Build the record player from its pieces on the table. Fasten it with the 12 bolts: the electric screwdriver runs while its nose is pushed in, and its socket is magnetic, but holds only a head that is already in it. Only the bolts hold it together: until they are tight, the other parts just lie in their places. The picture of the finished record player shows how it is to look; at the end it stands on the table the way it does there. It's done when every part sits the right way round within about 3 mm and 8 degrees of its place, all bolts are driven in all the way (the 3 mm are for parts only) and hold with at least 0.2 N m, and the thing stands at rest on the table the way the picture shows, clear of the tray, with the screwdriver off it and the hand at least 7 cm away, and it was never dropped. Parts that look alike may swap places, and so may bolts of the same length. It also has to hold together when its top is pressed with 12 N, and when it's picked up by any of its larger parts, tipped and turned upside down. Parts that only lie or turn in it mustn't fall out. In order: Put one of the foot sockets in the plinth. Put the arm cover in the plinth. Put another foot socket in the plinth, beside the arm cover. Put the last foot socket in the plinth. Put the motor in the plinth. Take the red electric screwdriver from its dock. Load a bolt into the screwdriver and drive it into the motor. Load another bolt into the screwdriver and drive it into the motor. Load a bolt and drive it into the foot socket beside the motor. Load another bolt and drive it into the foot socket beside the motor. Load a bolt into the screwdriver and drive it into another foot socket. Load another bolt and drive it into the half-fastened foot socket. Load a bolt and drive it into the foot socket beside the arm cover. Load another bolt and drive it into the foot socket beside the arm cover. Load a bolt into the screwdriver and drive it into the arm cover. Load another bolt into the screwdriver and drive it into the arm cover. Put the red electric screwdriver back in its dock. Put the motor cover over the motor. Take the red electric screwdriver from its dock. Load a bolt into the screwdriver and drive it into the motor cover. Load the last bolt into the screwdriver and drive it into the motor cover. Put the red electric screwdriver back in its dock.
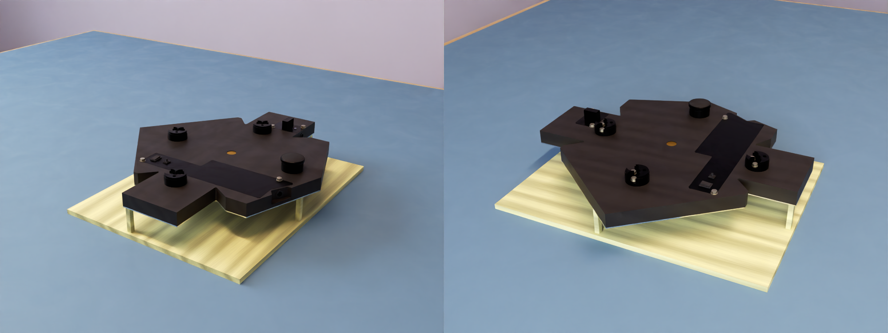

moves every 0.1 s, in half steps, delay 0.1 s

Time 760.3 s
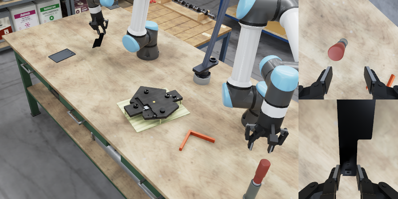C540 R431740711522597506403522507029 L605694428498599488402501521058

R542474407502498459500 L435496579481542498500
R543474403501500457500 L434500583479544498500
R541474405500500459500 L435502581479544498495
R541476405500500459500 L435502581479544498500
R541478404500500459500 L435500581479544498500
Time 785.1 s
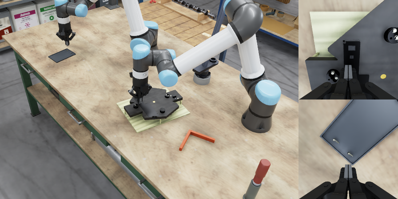C540 R375751691500600502400500495000 L498744544500600500587500549000

L500506500
L500506500
L500506500
L500506500
hold
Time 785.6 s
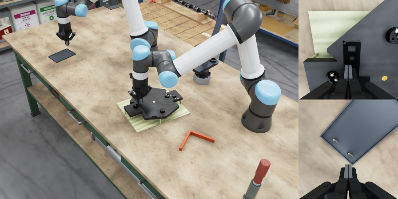C540 R375751691500600502400500495000 L498746544500600500587500549000

L500504502
L498504502
L499504504
L499504504
L496504503
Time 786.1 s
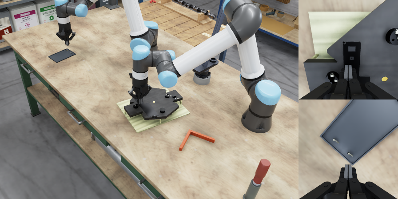C540 R375751691500600502400500495000 L498746544500600500587500549000

hold
L496502499
L496502499
L497502496
L500498498
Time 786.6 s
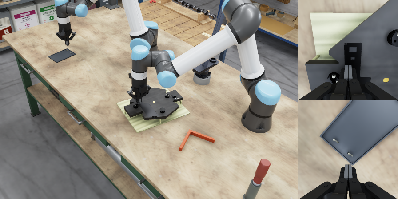C540 R375751691500600502400500495000 L497746544500600500587500549000

L500494498
L500490498
L502492500
L500494500
hold
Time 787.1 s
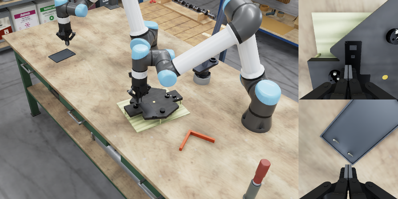C540 R375751691500600502400500495000 L497744544500600500587500549000

L500498500
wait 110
R500502500
R500506498500498500500 L500494500
R499512496500496500500 L502488498
R499518496500494500500 L505476495500498500500
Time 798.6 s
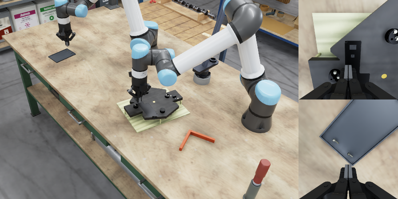C540 R375752691500600502400500494000 L497743544500600500587500549000

R501524496500494500500 L512466487500492500500
R502522498 L522456477500486500500
R500516498500498500500 L533456464500478500514
R500510500 L545460450500470500508
R500506498 L555466439500464498500
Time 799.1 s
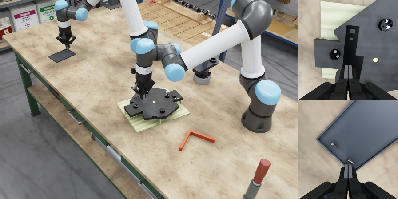C540 R375757690500600502400500490000 L503733538499600500580500560009

R501504494 L563470432500460498500
R501502487 L568472426500456498508
R503500483 L570472424500454500500
R503500483 L568472424500454500500
R503500483 L568472424500454498500
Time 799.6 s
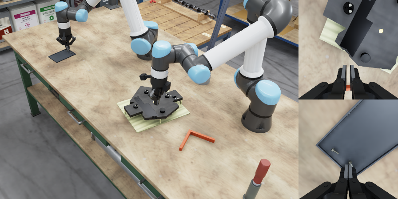C540 R376758687500600502400500490000 L521725518499600501551500586006

R502500481 L568474426499456496516
R502500481 L568474426500454498500
R503500483 L570476424500454498500
R503500485 L569474422498454498500
R501498485 L571474422498454498508
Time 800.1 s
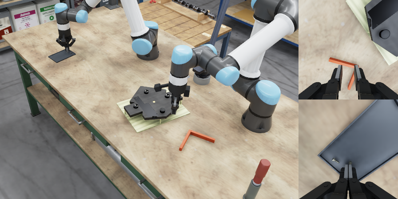C540 R376758683500600503400500491000 L539718498499600501510499599022

R500492490 L570474424500456498500
R499486494500498500514 L574476423499454496500
R495480503500494500507 L572474424499454496500
R491478508500490502509 L570472424500454498508
R491482508502490502500 L568474424500454498500
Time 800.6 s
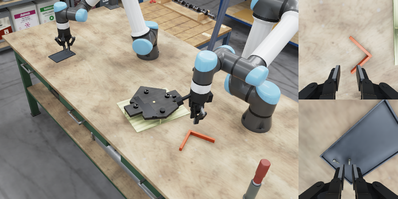C540 R376754681500600503401500488014 L559711477499600501468499595037

R493488506502492500500 L570474424500454498500
R496494503 L571474422500454498500
L571472422498454498507
R500500500 L571474422500456498500
L569474422500456498500
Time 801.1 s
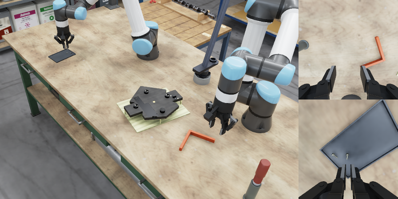C540 R374752682499600503401500483008 L576704459499600500435499576045

L569474422500454498500
L570476426500454498508
L572474424500454498500
L568474426500456498500
L567474429500456498500
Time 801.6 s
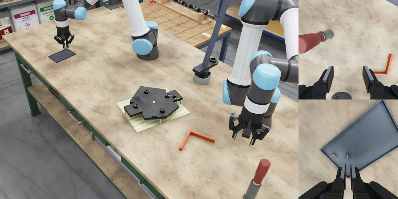C540 R374752682499600503401500483008 L597697437499600500408499538053

L561476432500460498500
L551480442500466498500
L541486453500474498507
L528488468500482498500
L519492482500488498500
